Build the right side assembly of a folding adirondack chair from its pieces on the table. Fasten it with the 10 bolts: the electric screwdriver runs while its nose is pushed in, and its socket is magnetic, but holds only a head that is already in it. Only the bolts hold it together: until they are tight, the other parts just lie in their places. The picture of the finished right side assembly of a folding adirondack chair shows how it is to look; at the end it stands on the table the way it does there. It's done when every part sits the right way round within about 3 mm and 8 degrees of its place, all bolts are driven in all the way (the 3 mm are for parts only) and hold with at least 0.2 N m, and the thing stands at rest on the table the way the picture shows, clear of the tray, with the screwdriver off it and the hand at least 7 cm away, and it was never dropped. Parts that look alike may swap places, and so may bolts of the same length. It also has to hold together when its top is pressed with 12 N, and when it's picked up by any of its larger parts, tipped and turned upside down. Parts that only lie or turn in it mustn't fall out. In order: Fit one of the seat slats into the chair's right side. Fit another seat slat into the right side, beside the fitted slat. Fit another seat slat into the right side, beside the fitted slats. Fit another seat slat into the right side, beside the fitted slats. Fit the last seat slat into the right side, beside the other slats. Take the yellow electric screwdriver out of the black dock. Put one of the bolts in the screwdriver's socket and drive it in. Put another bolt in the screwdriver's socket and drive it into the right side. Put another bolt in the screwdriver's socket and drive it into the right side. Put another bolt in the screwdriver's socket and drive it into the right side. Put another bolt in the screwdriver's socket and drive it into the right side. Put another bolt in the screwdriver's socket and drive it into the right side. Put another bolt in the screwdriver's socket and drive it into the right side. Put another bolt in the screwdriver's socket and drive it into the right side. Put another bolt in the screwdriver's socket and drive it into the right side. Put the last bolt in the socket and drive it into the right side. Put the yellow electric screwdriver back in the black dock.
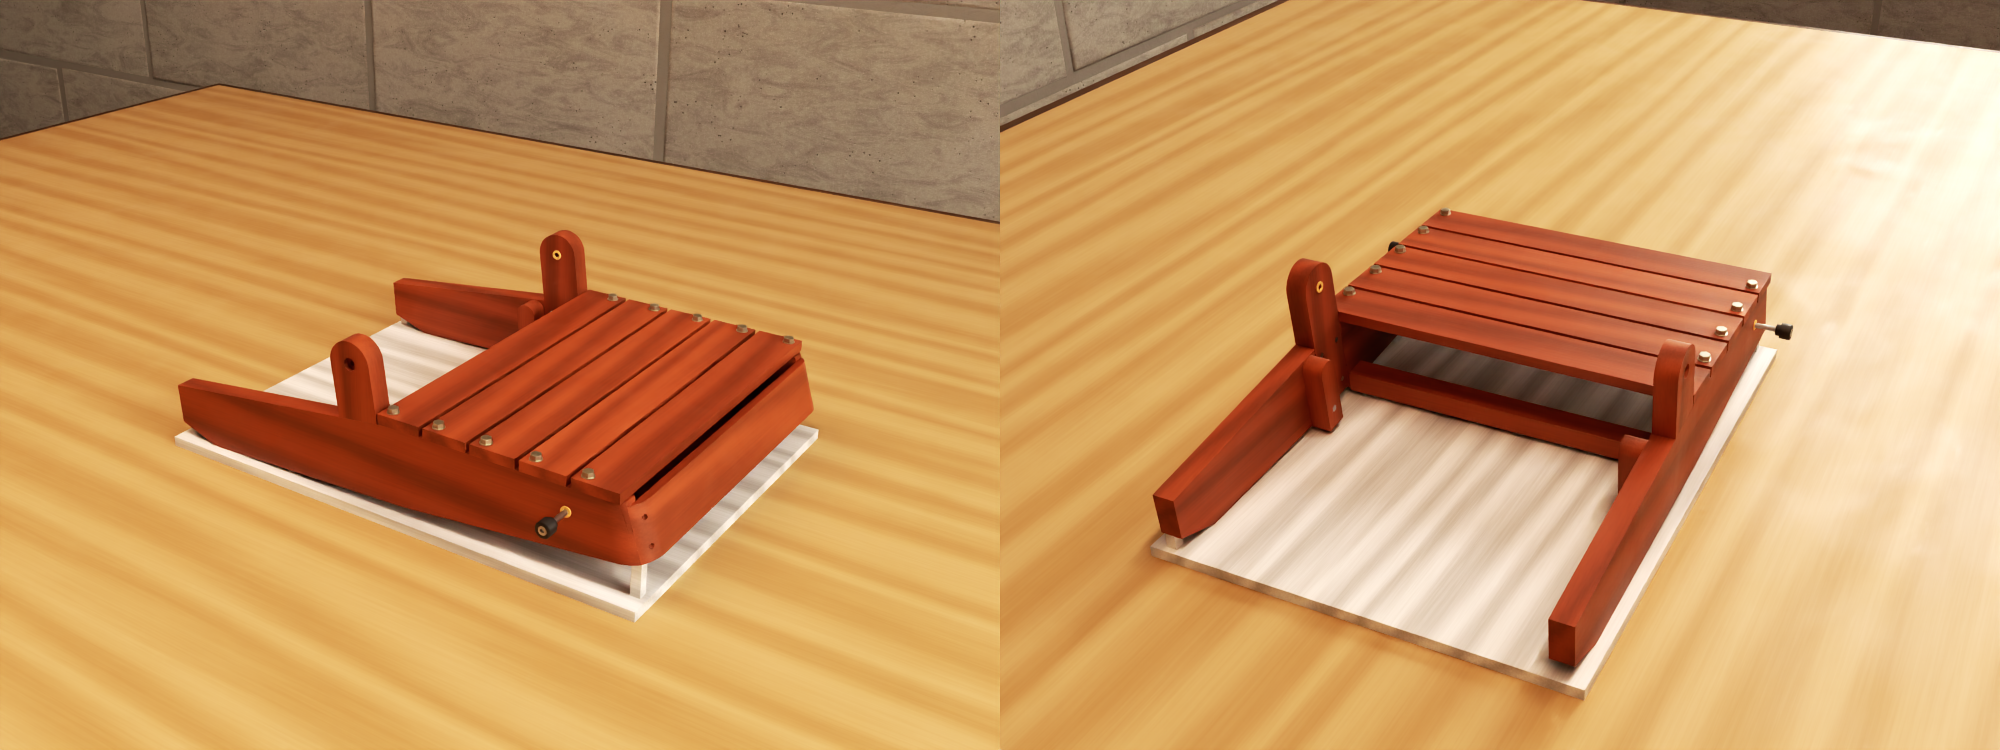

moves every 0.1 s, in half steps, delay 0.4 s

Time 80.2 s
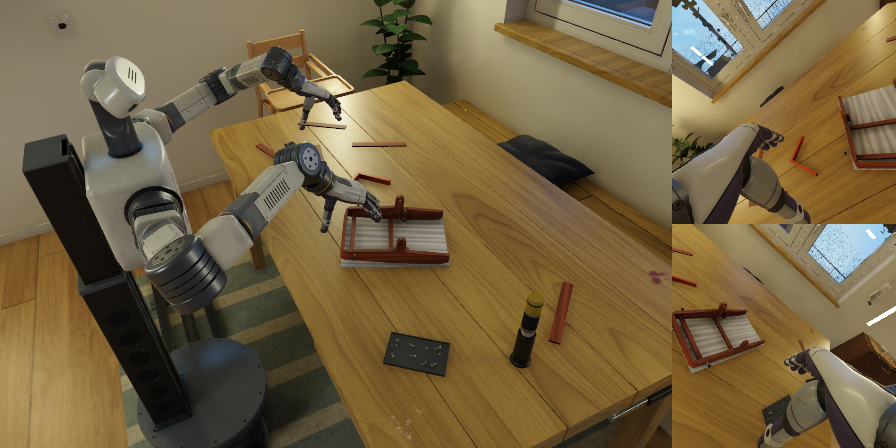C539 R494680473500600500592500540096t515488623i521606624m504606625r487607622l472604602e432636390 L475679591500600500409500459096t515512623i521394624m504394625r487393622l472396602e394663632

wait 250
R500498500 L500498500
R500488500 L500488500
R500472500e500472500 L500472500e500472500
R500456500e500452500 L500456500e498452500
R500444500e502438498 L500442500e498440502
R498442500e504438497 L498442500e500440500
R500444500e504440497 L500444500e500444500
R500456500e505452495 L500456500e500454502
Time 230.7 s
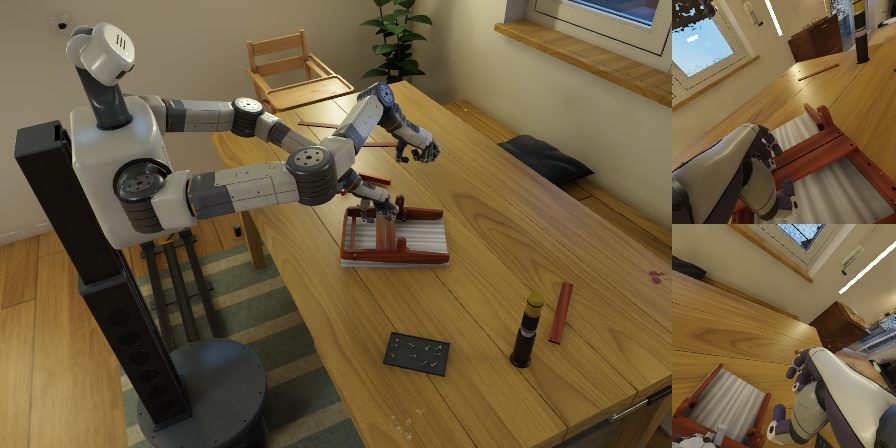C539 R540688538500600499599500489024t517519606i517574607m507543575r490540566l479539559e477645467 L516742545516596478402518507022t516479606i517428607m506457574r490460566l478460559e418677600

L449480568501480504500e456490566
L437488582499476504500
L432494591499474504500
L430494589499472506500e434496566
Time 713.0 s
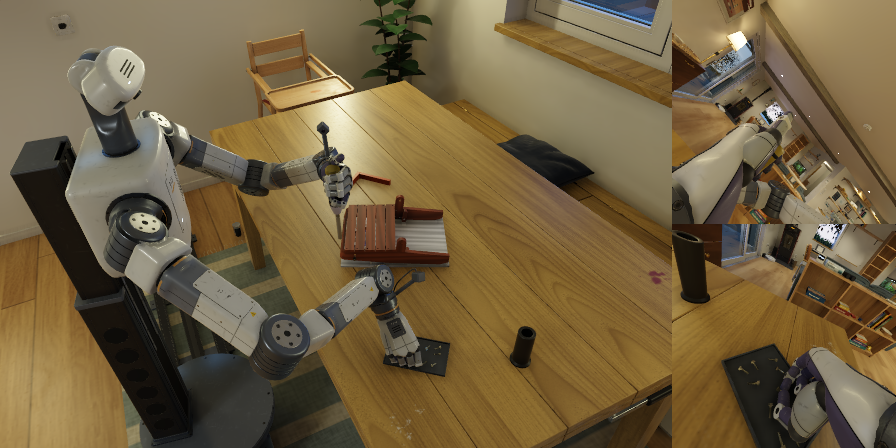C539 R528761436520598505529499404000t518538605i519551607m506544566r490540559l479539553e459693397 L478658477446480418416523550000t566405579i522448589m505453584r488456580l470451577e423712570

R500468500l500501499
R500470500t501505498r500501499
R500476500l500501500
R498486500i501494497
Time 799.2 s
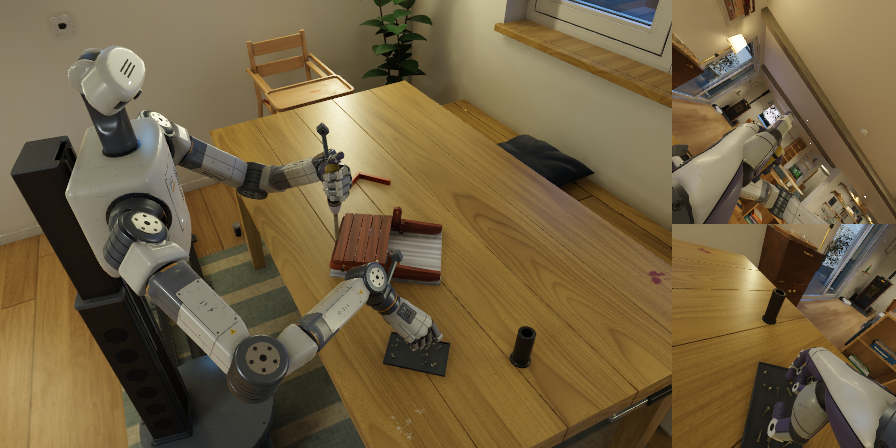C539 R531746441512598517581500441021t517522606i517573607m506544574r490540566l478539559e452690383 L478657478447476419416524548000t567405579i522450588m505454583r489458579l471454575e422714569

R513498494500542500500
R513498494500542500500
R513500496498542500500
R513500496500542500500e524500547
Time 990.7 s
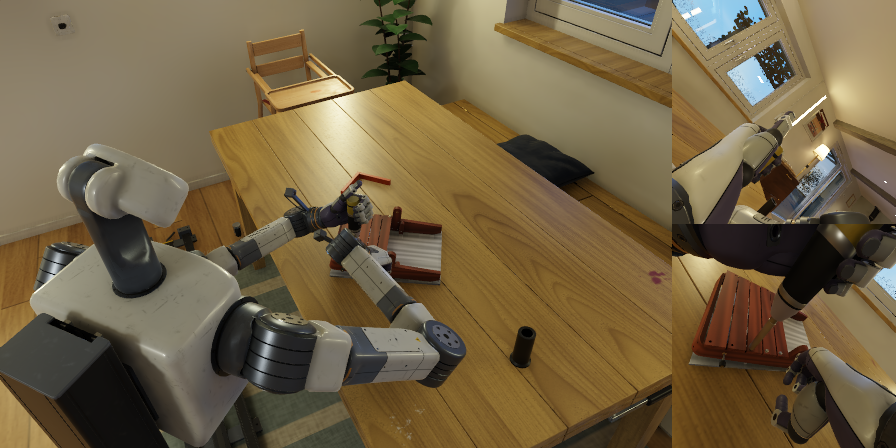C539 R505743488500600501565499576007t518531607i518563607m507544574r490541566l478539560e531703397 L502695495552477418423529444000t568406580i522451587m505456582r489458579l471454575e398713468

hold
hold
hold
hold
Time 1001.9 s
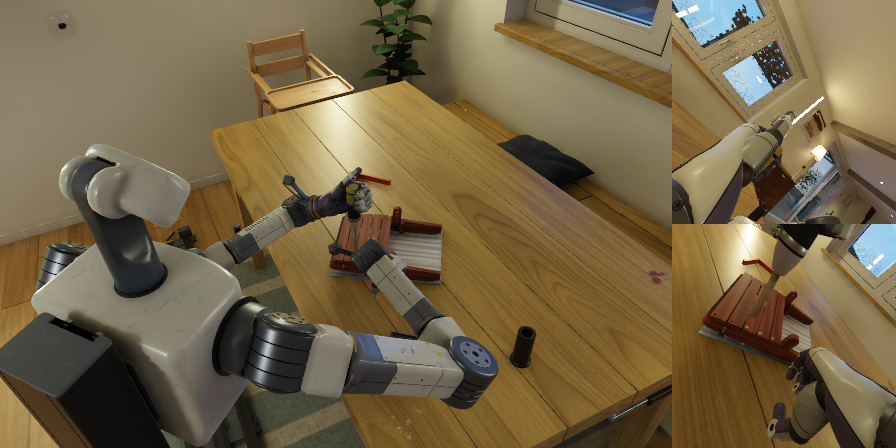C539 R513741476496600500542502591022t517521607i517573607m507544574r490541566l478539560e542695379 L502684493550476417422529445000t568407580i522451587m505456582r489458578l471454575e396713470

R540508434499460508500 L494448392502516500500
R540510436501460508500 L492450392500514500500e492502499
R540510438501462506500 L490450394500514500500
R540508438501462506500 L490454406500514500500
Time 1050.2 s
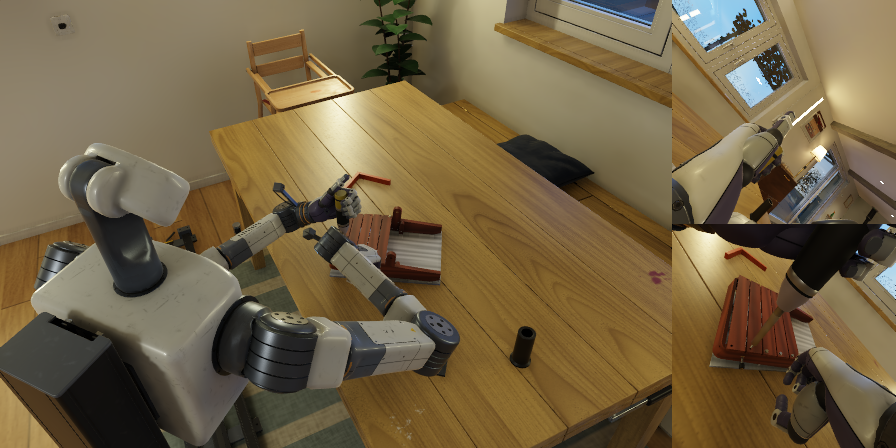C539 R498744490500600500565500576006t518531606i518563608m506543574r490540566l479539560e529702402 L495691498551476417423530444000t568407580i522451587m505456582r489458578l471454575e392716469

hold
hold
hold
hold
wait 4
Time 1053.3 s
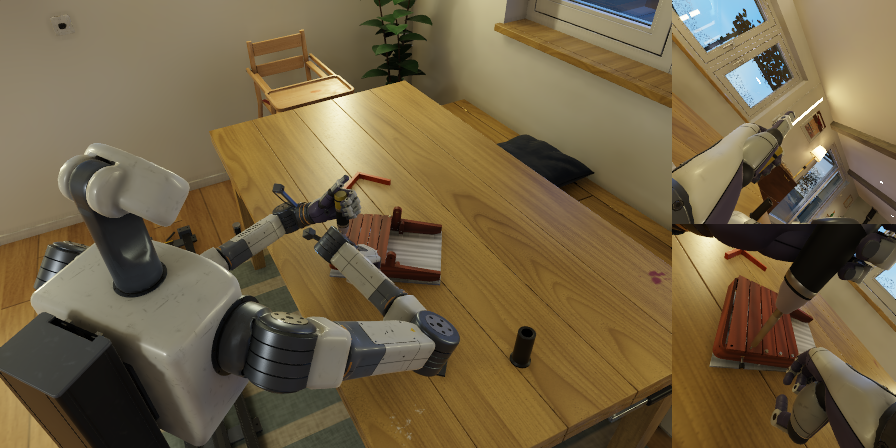C539 R498744490500600500565500576006t518531606i518563608m506543574r490540566l479539560e529702402 L495692497551476417423531444000t568407580i522451587m505456582r489458578l471454575e392716468

hold
hold
hold
hold
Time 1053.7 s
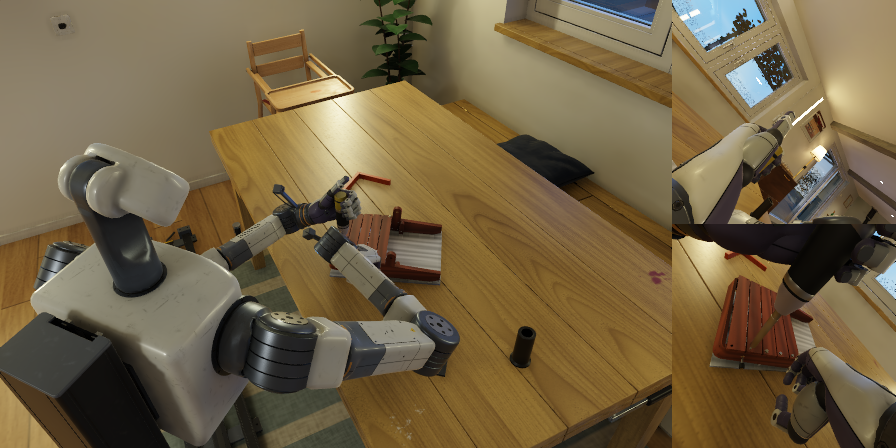C539 R498744490500600500565500576006t518531606i518563608m506543574r490540566l479539560e529702402 L495693497551476417423530444000t568407580i522451587m505456582r489458578l471454575e392716468

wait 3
L500500500
L500502500
L500502498
L500502498
L498502498
L498502500
L500502500
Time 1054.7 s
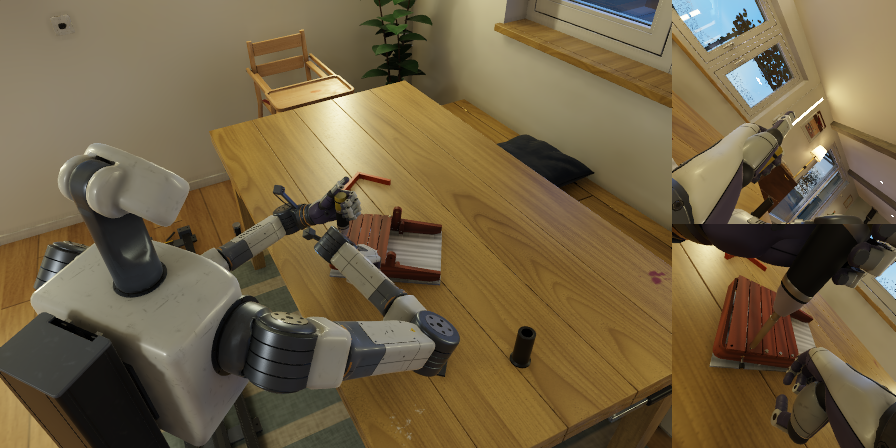C539 R498744490500600500565500576006t518531606i518563608m506543574r490540566l479539560e529702402 L495693497551476417423530444000t568407580i522451587m505456582r489458578l471454575e393716468

L502502500
L502504500
L500506500
L500508500
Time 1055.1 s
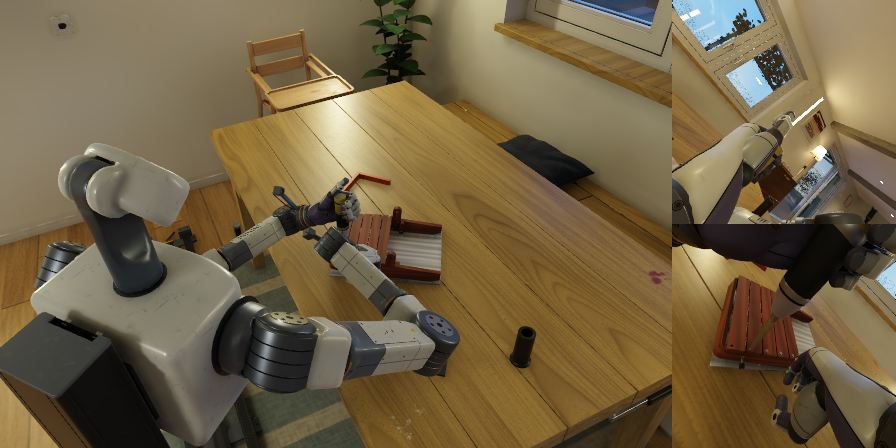C539 R498744490500600500565500576006t518531606i518563608m506543574r490540566l479539560e529702402 L494694497551476417423531444000t568407580i522451587m505456582r489458578l471454575e392717468

hold
L500510502
hold
L500510502
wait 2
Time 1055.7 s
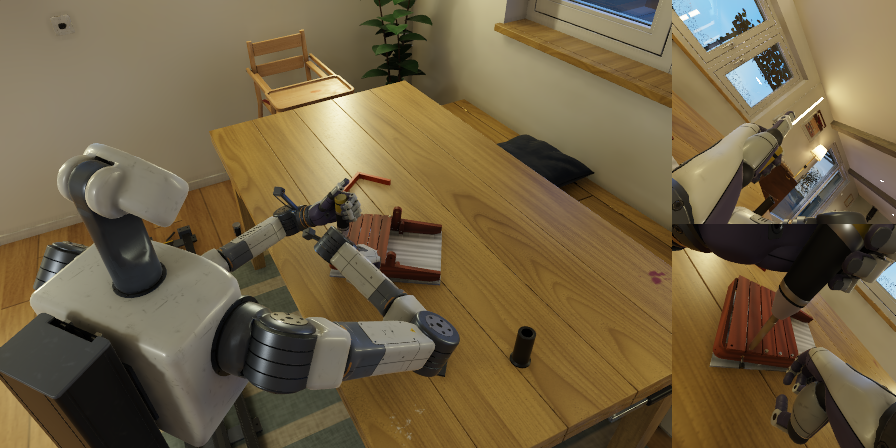C539 R498744490500600500565500576006t518531606i518563608m506543574r490540566l479539560e529702402 L495694497551476417423531444000t568407580i522451587m505456582r489458578l471454575e393716468

hold
hold
hold
L498508502
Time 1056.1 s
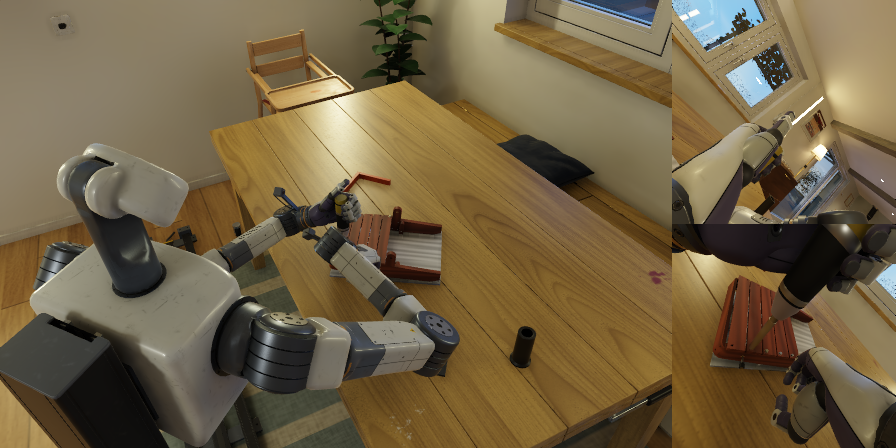C539 R498744490500600500565500576006t518531606i518563608m506543574r490540566l479539560e529702402 L495695497551477417423531444000t568407580i522451587m505456582r489458578l471454575e393716468

hold
Le494500503
hold
L500508502
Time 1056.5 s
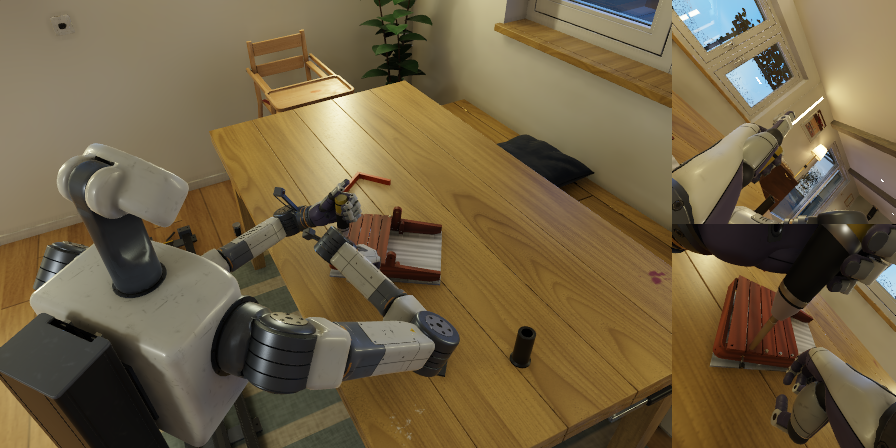C539 R498744490500600500565500576006t518531606i518563608m506543574r490540566l479539560e529702402 L495695497551477417423531444000t568407580i522451587m505456582r489458578l471454575e393716468

hold
hold
L498508502
hold
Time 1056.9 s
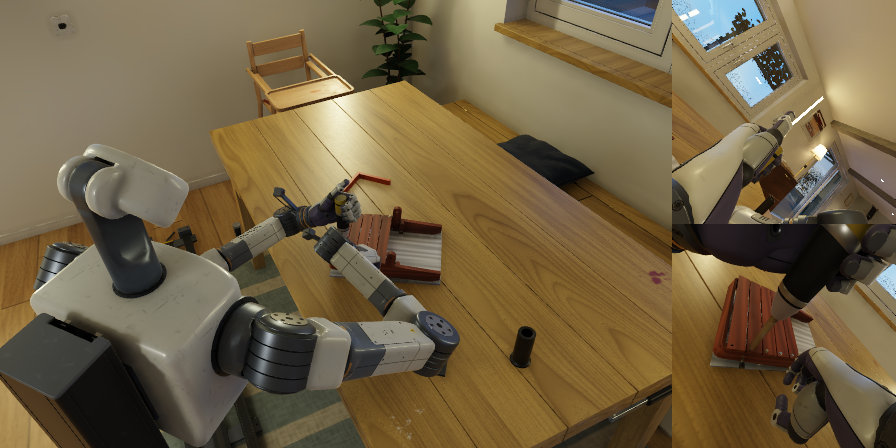C539 R498744490500600500565500576006t518531606i518563608m506543574r490540566l479539560e529702402 L495695497551477417423531444000t568407580i522451587m505456582r489458578l471454575e392716468

L500510502
hold
L500508502
hold
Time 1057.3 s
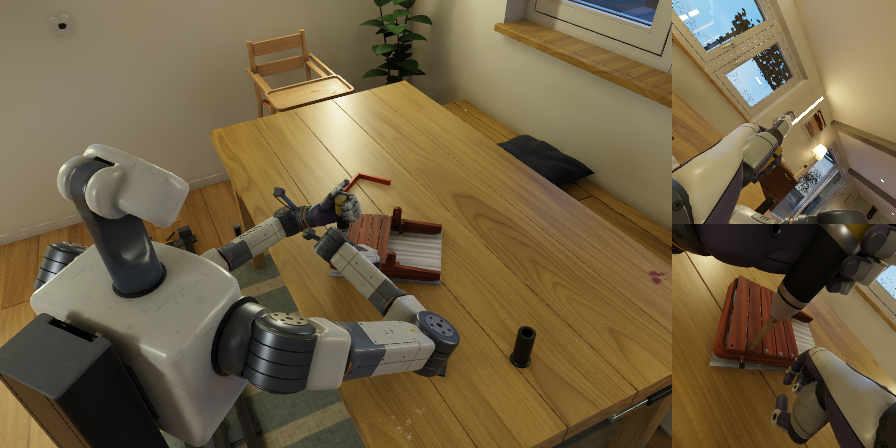C539 R498744490500600500565500576006t518531606i518563608m506543574r490540566l479539560e529702402 L495695497551477417423531444000t568407580i522451587m505456582r489458578l471454575e392716468

hold
hold
hold
hold
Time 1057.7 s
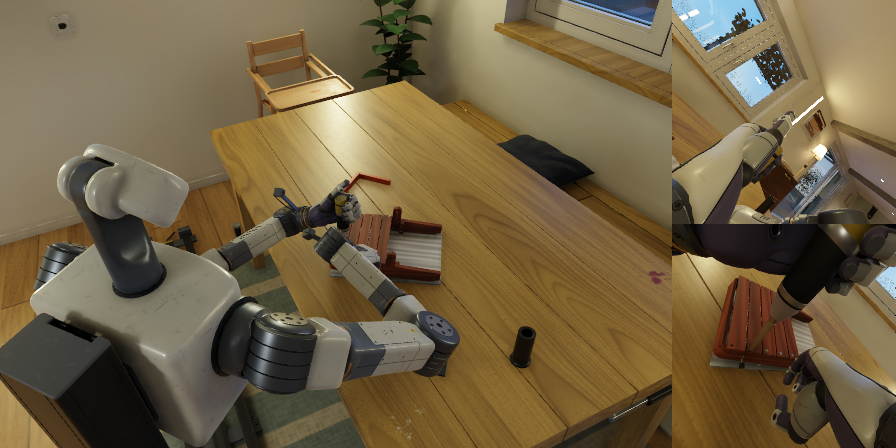C539 R498744490500600500565500576006t518531606i518563608m506543574r490540566l479539560e529702402 L495695497551477417423531444000t568407580i522451587m505456582r489458578l471454575e392716468

hold
hold
hold
hold
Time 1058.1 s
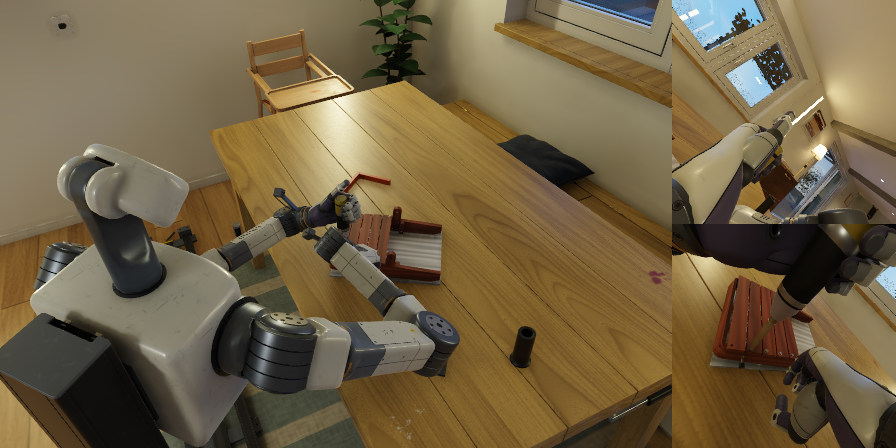C539 R498744490500600500565500576006t518531606i518563608m506543574r490540566l479539560e529702402 L495695497551477417423531444000t568407580i522451587m505456582r489458578l471454575e392716468

hold
hold
L498508502
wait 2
L501508504
L501510504
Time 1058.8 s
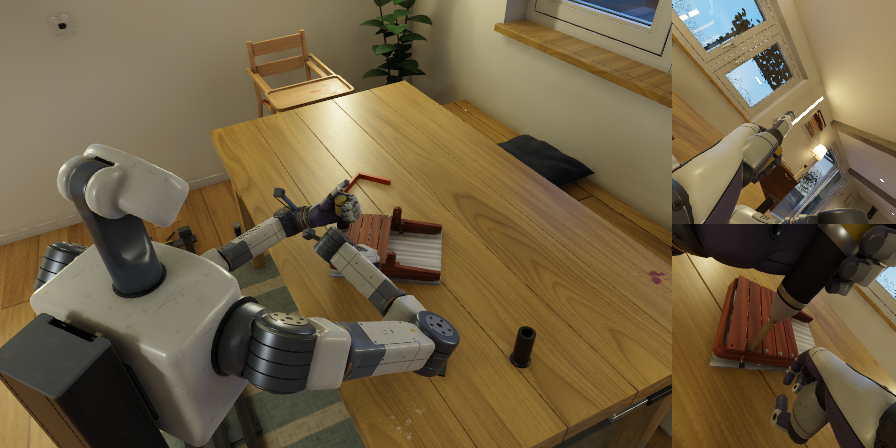C539 R498744490500600500565500576006t518531606i518563608m506543574r490540566l479539560e529702402 L495695497551477417423531444000t568407580i522451587m505456582r489458578l471454575e392716468

hold
hold
hold
hold
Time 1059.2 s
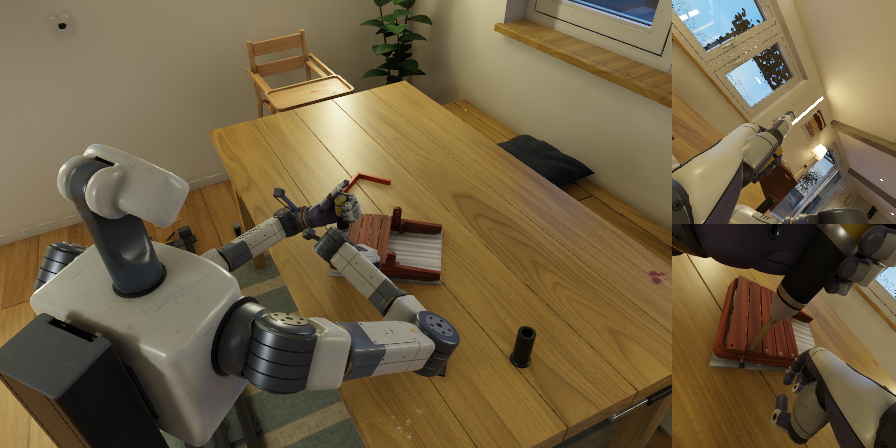C539 R498744490500600500565500576006t518531606i518563608m506543574r490540566l479539560e529702402 L494695497551476417423531444000t568407580i522451587m505456582r489458578l471454575e393716468

hold
L500510502
hold
hold
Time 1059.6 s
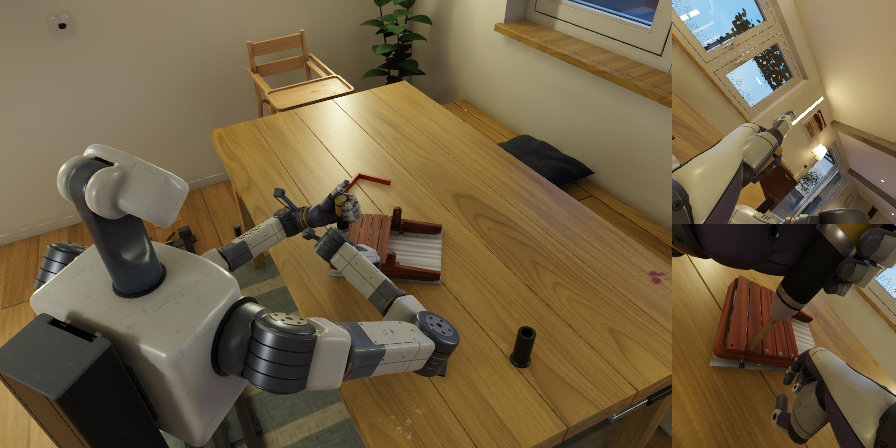C539 R498744490500600500565500576006t518531606i518563608m506543574r490540566l479539560e529702402 L495695497551476417423531444000t568407580i522451587m505456582r489458579l471454575e393716468

L498508502
hold
L498510502
hold
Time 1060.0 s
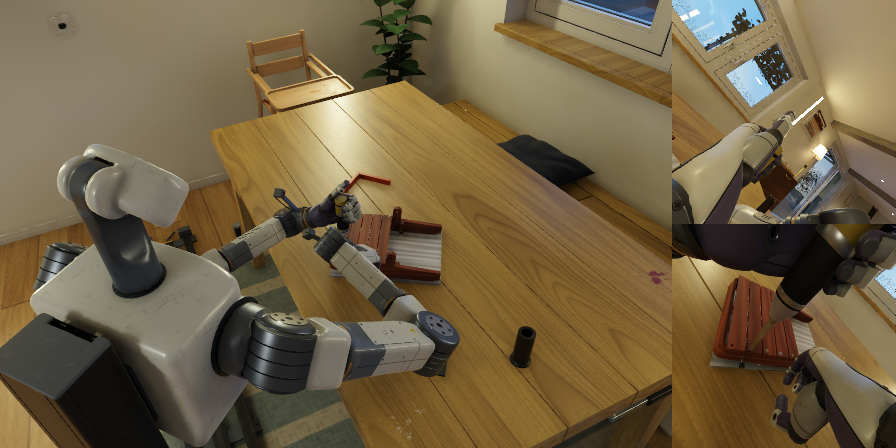C539 R498743490500600500565500576006t518531606i518563608m506543574r490540566l479539560e529702402 L495696497551476417423531444000t568407580i522451587m505456582r489458578l471454575e393716468

hold
L500508502
hold
hold
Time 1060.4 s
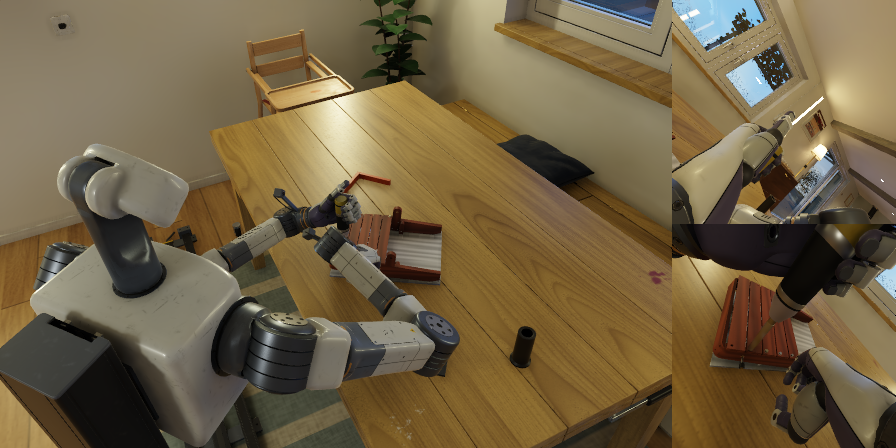C539 R498744490500600500565500576006t518531606i518563608m506543574r490540566l479539560e529702402 L495696497551476417423531444000t568407580i522451587m505456582r489458579l471454575e393716468

hold
L500510502
hold
hold
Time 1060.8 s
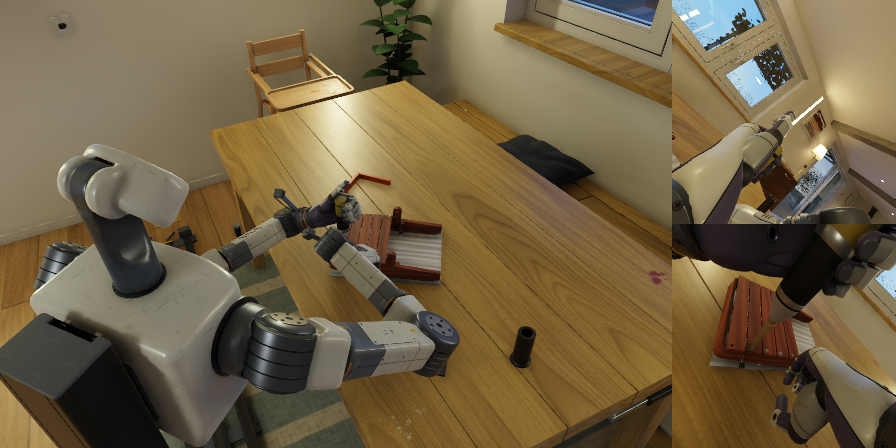C539 R498744490500600500565500576006t518531606i518563608m506543574r490540566l479539560e529702402 L495696497551476417423531444000t568407580i522451587m505456582r489458578l471454575e393716468

hold
hold
hold
hold
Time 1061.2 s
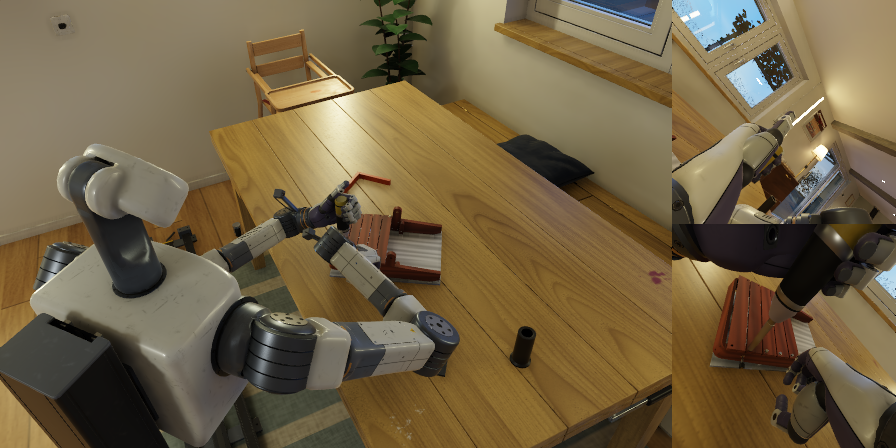C539 R498743490500600500565500576006t518531606i518563608m506543574r490540566l479539560e529702402 L495696497551477417424531444000t569407580i522450587m505456582r489458579l471454575e393716468

hold
hold
hold
hold
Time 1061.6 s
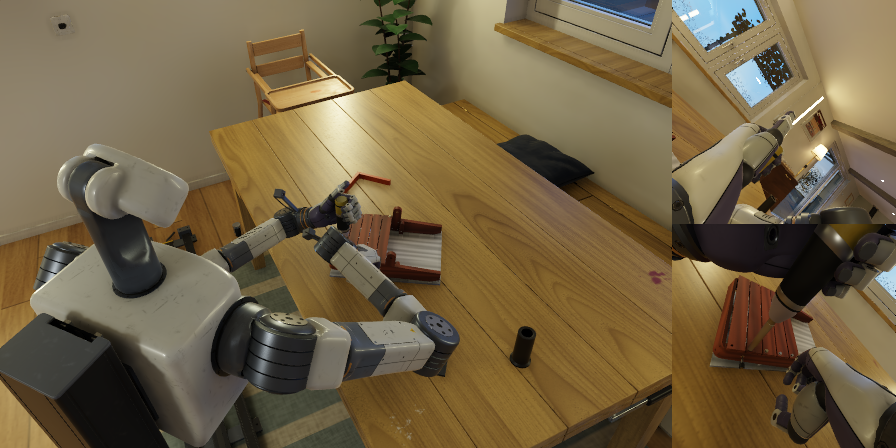C539 R498744490500600500565500576006t518531606i518563608m506543574r490540566l479539560e529702402 L495696497551477417423531444000t569407580i522450587m505456582r489458579l471454575e393716468

hold
hold
hold
hold
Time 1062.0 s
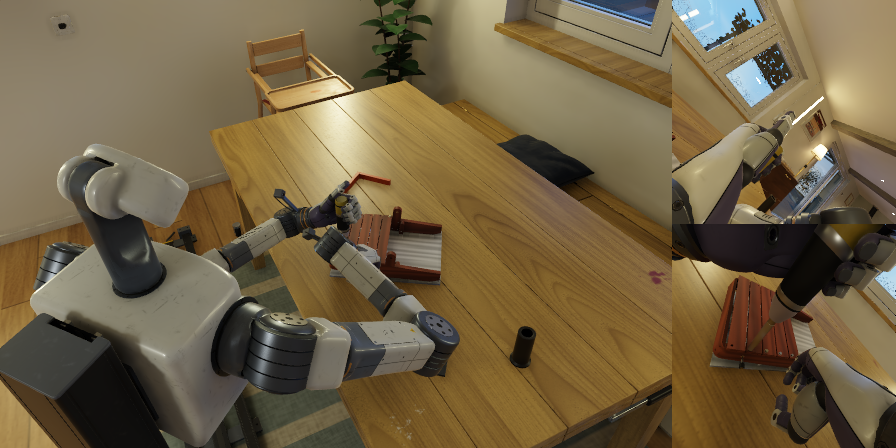C539 R498744490500600500565500576006t518531606i518563608m506543574r490540566l479539560e529702402 L495696497551477417423531444000t569407580i522450587m505456582r489458579l471454575e393716468

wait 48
R500500502 L500506502
R502496502 L498504502
R504490499 L498496502
R508484497500502500500 L498488500
R516480489502508500500 L498478500
R529476479504514501500 L500464500
R543474466504522501500 L500458498
R558478458505528503500e528488461 L500458498
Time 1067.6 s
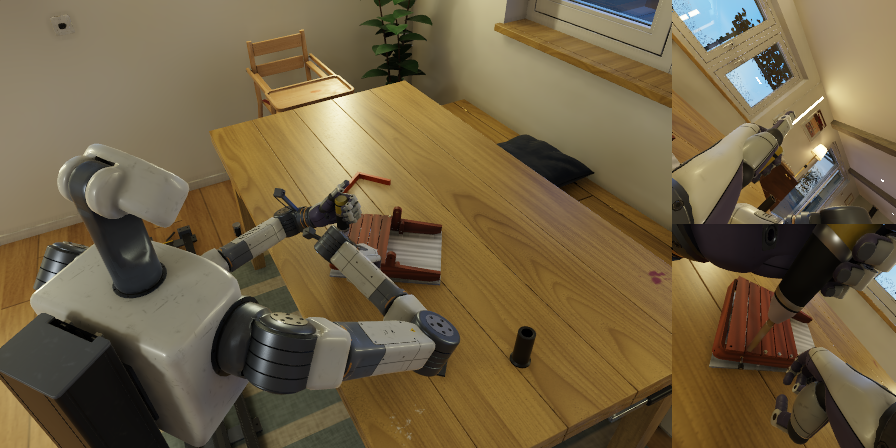C539 R499743490500600500565500576006t518531606i518563608m506543574r490540566l479539560e530702402 L495695497551477417423531444000t569407580i522451587m505456582r489458579l471454575e393716468

R571480451507534503500 L489460496
R576480449509538503500 L474462492
R576480447509538503500 L453462484500502502500e446512507
R576482445507538503500 L431458477500504500500
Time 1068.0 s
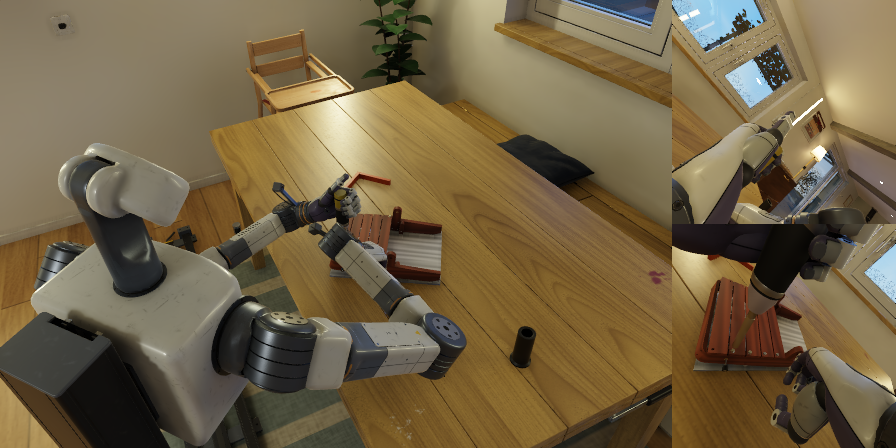C539 R504738486499600502571499570006t518531606i518563608m506543574r490540566l479539560e532701398 L495690497551476417423531444000t569407580i522451587m505456582r489458578l471454575e392716469

R579482442507538503500 L416458472502504500500
R578484444507538503500e523480445 L407462467502506500500
R578484444507538503500 L403460464
R578482446507538503500 L401458464500506500500e406504496
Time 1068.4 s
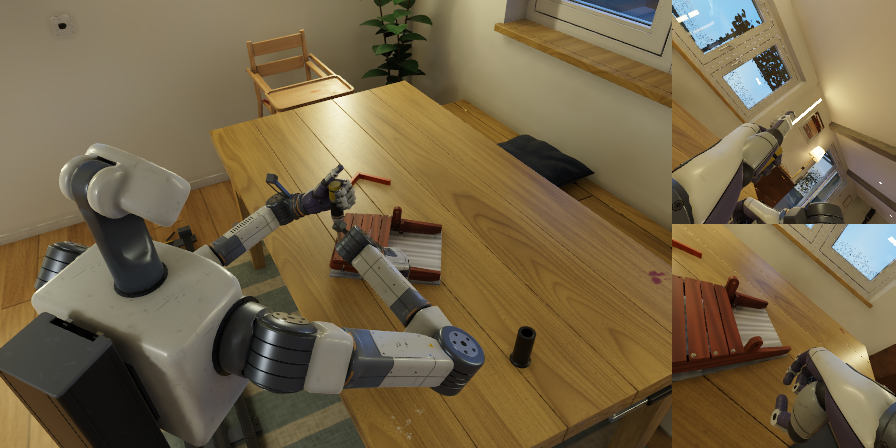C539 R518734477498600508586498550006t518531606i518563608m506543574r490540566l479539560e538699388 L490682496551476417423530444000t569407580i522451587m505456582r489458578l471454575e386717470

R580478448509538503500 L401458466500506500500
R581480450508538501500 L404460470500506500500
R573482453506536501500 L410466473502506500500
R560484459505530503500 L425470476502506500500
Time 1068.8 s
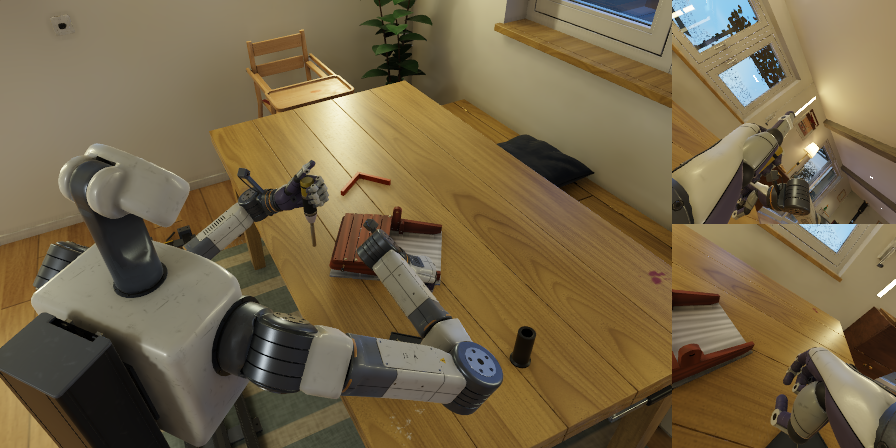C539 R534731466498599513597498526006t518531606i518563608m506543574r490540566l479539560e543695376 L472674490549477416421530446000t569407580i522451587m505456582r489458578l471454575e369721469

R546488470504522501500 L442476481
R529494479502514500500 L462484488
R516498487500508500500 L479492493
hold
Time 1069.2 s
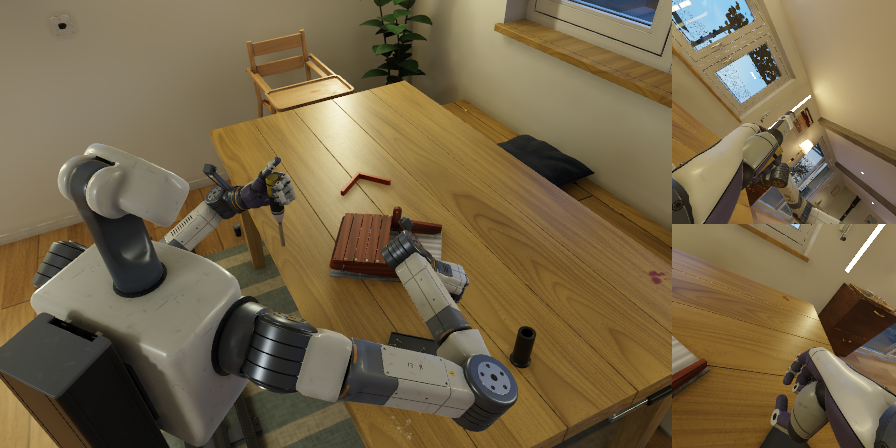C539 R550727456501598519600499500006t518531606i518563608m506543574r490540566l479539560e546691367 L453667483546476414420530449000t569407580i522451587m505456582r489458578l471454575e351720467

hold
hold
L500498500502502500500
hold
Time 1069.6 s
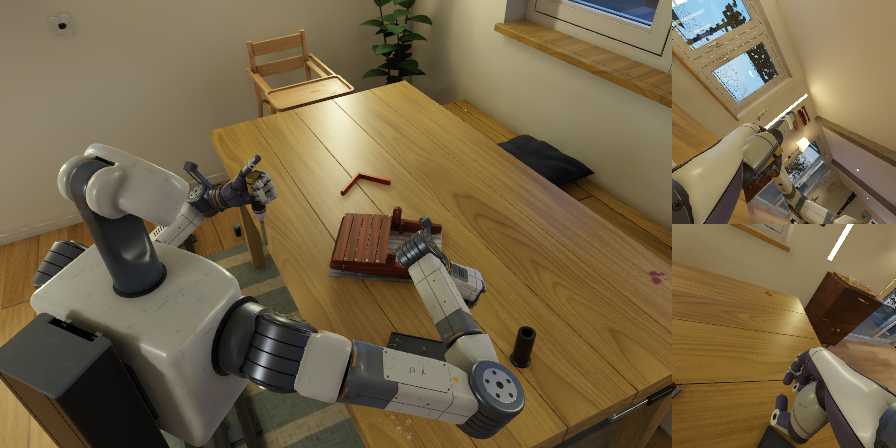C539 R557725451502598521599500489006t518531606i518563608m506543574r490540566l479539560e546689363 L444663480545476414419530450000t569407580i522451587m505456582r489458578l471454575e344720466

hold
L500500500500500500500
hold
B502502497
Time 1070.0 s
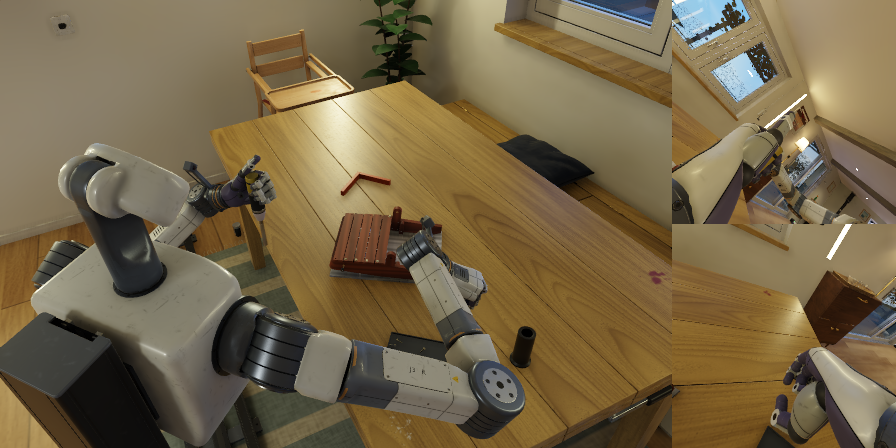C539 R557725451502598520599500488006t518531606i518563608m506543574r490540566l479539560e546689363 L444663480544476413419530450000t569407580i522451587m505456582r489458578l471454575e344720466

L500498498 B506507490
B512514481
B518522471
B524530461
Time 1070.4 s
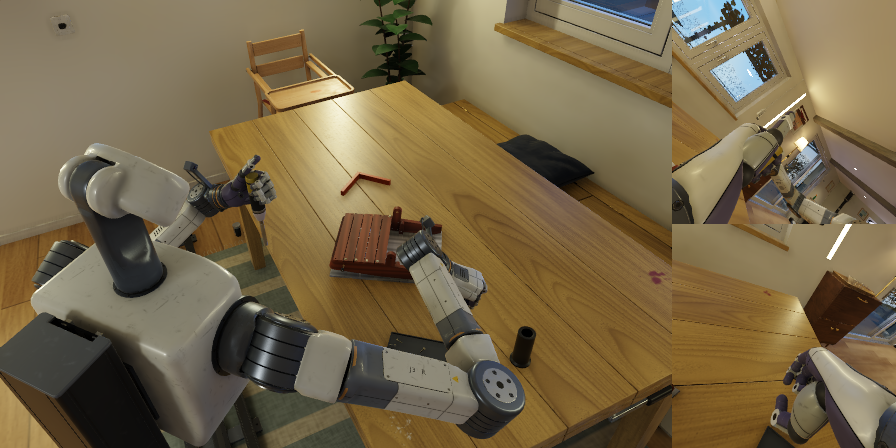C539 R557725451502598520599500488006t518531606i518563608m506543574r490540566l479539560e546689363 L444663480544476413418530451000t569407580i522451587m505456582r489458578l471454575e345720466

B528536453
B531543446
B533550440
Lr500500496 B535556435
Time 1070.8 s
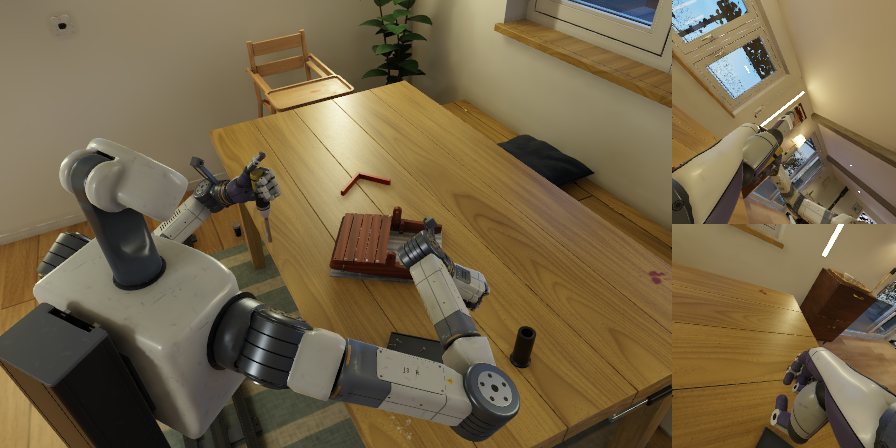C539 R558725450503598521599500483006t518531606i518563608m506543574r490540566l479539560e543689362 L447663484539476411416530455000t569407580i522451587m505456582r489458578l471454575e346720475

B534560431
B531564429
Lm500500495 B527565430
B524566430
